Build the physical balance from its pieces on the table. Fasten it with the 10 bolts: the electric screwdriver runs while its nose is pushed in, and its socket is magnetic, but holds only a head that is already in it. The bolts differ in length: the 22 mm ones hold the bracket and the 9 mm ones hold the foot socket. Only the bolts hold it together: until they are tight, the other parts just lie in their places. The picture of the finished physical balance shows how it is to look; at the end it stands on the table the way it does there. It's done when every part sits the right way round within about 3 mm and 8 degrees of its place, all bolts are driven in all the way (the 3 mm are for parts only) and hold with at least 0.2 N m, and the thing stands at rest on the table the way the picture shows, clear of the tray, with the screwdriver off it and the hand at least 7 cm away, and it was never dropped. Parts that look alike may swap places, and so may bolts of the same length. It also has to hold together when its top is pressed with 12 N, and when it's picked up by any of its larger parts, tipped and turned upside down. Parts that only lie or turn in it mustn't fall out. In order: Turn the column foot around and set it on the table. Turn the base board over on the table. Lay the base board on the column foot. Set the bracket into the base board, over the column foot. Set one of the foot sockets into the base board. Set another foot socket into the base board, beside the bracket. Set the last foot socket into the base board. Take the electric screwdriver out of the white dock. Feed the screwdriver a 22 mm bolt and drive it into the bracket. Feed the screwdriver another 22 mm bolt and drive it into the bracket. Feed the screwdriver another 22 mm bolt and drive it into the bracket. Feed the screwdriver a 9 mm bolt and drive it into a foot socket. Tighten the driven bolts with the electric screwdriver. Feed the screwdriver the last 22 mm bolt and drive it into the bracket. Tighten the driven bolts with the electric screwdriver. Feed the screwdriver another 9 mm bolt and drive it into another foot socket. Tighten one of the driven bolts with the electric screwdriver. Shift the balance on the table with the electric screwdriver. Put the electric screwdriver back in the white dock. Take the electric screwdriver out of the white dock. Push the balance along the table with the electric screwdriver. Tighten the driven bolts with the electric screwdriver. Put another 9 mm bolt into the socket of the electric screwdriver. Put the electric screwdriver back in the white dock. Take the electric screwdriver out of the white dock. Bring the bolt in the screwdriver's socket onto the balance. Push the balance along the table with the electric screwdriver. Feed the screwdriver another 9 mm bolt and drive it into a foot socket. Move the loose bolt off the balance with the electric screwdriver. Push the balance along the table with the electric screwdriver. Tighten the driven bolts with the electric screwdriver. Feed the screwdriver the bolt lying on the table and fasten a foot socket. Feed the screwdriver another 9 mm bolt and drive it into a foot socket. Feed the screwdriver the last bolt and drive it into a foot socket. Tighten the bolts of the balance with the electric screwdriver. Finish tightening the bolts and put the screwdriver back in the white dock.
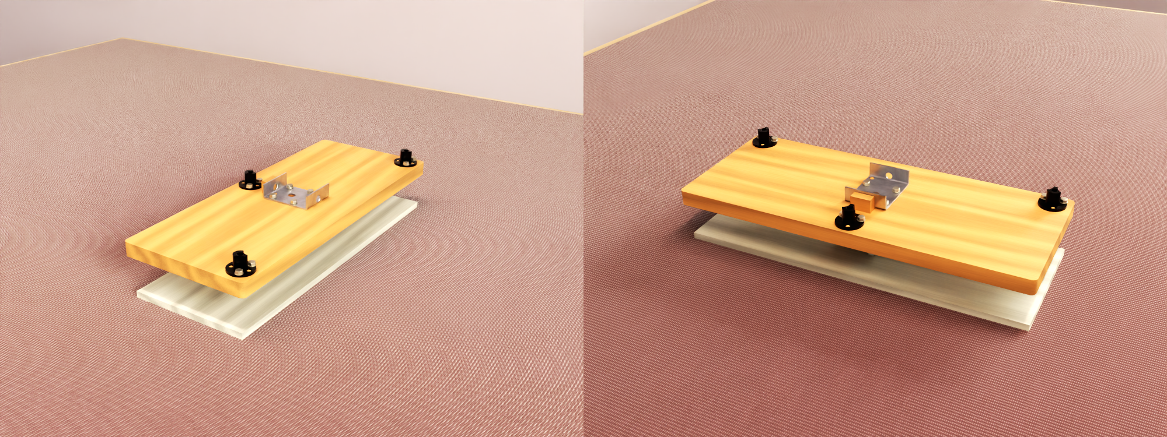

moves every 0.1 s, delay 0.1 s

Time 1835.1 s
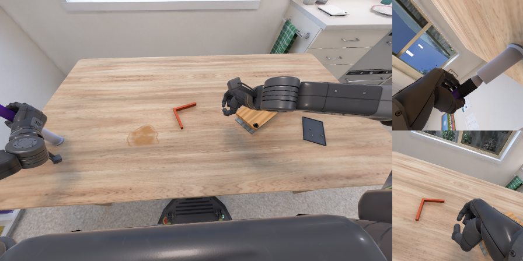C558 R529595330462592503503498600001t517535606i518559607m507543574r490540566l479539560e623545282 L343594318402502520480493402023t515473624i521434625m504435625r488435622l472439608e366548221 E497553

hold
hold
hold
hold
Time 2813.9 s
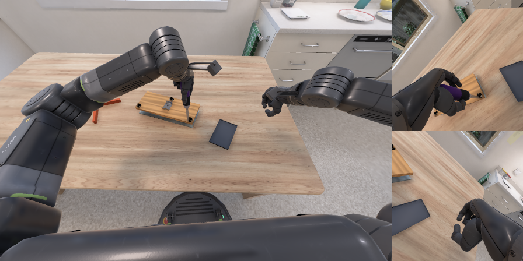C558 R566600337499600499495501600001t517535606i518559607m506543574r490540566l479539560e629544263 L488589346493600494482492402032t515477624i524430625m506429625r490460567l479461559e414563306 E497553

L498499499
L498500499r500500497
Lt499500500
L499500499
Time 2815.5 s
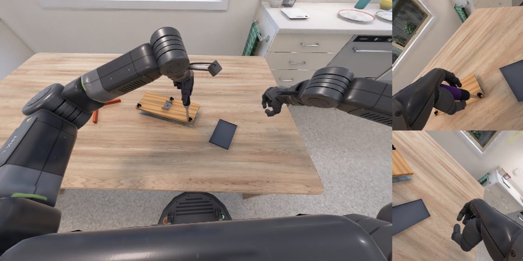C557 R572594337499600500494500600001t517535606i518559607m506543574r490540566l479539560e636539265 L495584346492599494483492402032t515477625i524430625m506430625r490460566l479461559e420558306 E497553

L499500498t499500500i500505500m500505500r500500499
Li500506500m500505500r500500499
Li500501500m500501500
Lt501489498i499504498m500504498r500500498l500500499
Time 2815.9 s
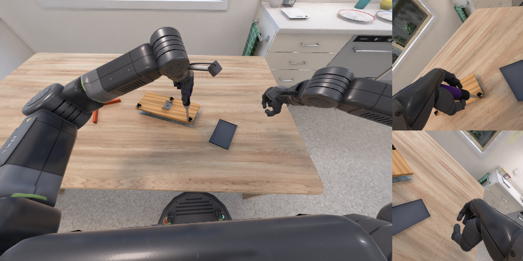C557 R572594337499600499494500600001t517535606i518559607m506543574r490540566l479539560e636539264 L495584346492600494483493402027t515477624i524435626m506434626r490460566l479461559e420558306 E497553

Lt502479495i498509497m500509496r500500497l501500497
Lt502475492i498512496m499512495
Li498512496r500500497l501499497
L499501499r500500497
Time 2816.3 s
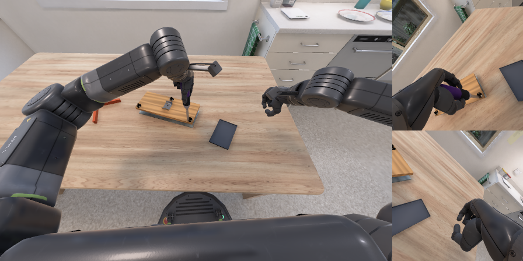C557 R572594337499600500494500600001t517535606i518559607m506543574r490540566l479539560e636539264 L495584346492600494483493402023t516474624i523436625m506435625r490460565l479461557e420558306 E497553

Ll501499498
Li499512496r500500497l500500498
Ll500500498
Lr500500497l500500498
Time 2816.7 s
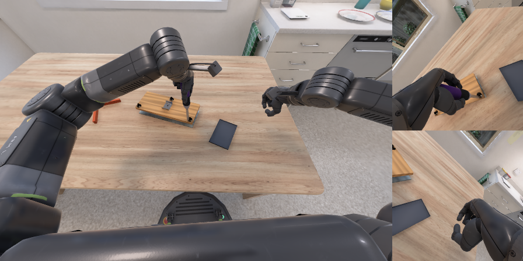C557 R572594337499600500494500600001t517535606i518559607m506543574r490540566l479539560e636539264 L495584346492600494483492402023t515473624i523436625m505435625r490460563l479460555e420558306 E497553

Ll500499498
Lr500500497l500499498e513530497
hold
Lr501500497l500499498
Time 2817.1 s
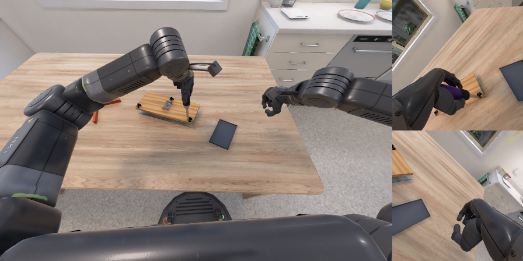C557 R572594337499600500494500600001t517535606i518559607m506543574r490540566l479539560e636539264 L495584346492600494483493402023t515474624i524436625m505435625r489460562l478459552e422562306 E497553

L496500500500500498500
L492500500499500495500
L488500502498500493500r500499497
L486500503497500491500
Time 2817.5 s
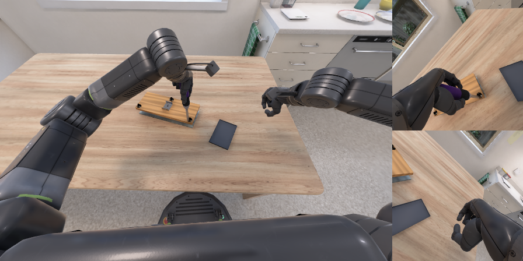C557 R572595338499600500494500600001t517535606i518559607m506543574r490540566l479539560e636539265 L494584346495600493483492402022t515473624i524436625m505435625r490460561l478459551e422567305 E497553

L485501504496500490500
L485501504496500489500
L485502504496500489500r500499497
L484502503496500489500
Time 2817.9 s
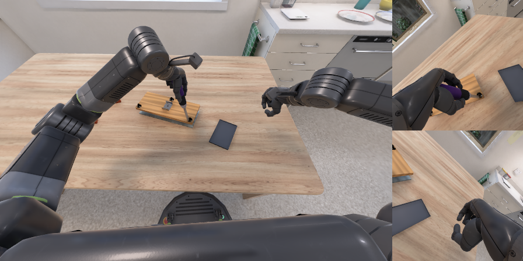C557 R572595338499600499494500600001t517535606i518559607m506543574r490540566l479539560e636539265 L489585348508599489481490402022t515473624i524436625m505435625r490459560l478458551e415570301 E497553

L484503504496500489500
L484504504496500489500
L485504504496500490500
L486503504497500491500
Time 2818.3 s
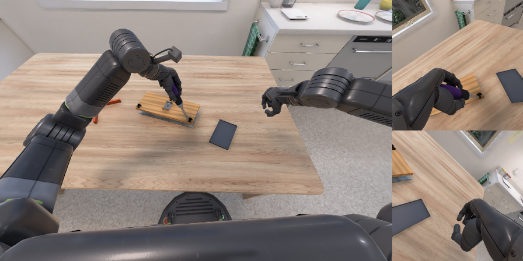C557 R572595337499600500494500600001t517535606i518559607m506543574r490540566l479539560e636539264 L484586350522596484480488403022t515473624i524436625m505435625r490459559l478458551e409574296 E497553

L490500502498500494500
L493496501499500497500
L496488500t501478493
L498482500
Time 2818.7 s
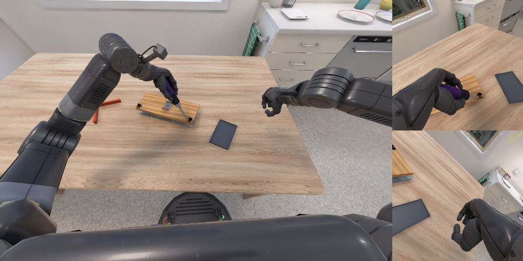C557 R573595337500600499494501600001t517535606i518559607m506543574r490540566l479539560e637539264 L480586351531593480479487403022t515473624i524436625m505435625r490459559l478458551e406576293 E497553

L499481499
L499484499
L498488500
Lm501511495
